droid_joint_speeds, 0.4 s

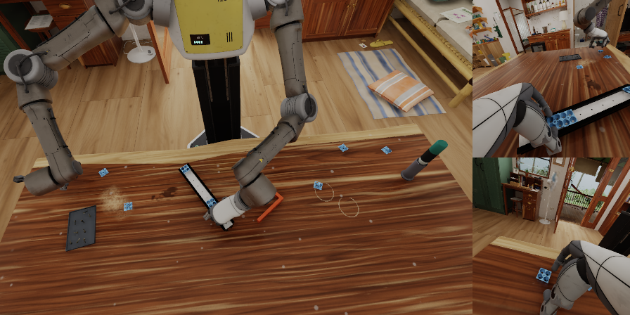R joints 40 70 -69 83 86 -100 -141, 430 -622 36, -7 -35 -94, -98 20 -1, 24, tips 15 22 122, 17 79 124, 7 47 80, -11 43 71. L joints 44 15 -41 74 69 -66 -10, 633 -49 43, -35 -20 -91, -51 86 1, 11, tips 17 -32 122, 18 -70 123, 7 -47 72, -11 -46 63. Torso joints 765. Base. Camera 975 4 869, -56 4 -83, 10 99 -2

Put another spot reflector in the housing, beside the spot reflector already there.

[0.00, 0.00, 0.00, 0.00, 0.00, 0.00, 0.00, 0.76, 0.000, 0.000, 0.000, 0.000, 0.000, 0.000, 0.000, 0.000, 0.000, 0.000, 0.000, 0.000, 0.00, 0.00, 0.00, 0.00, 0.00, 0.00, 0.00, 0.89, 0.005, 0.013, 0.002, -0.002, -0.012, 0.004, 0.000, 0.000, 0.000, 0.000, 0.000, 0.000, 0.000, 0.000, 0.000, 0.000]
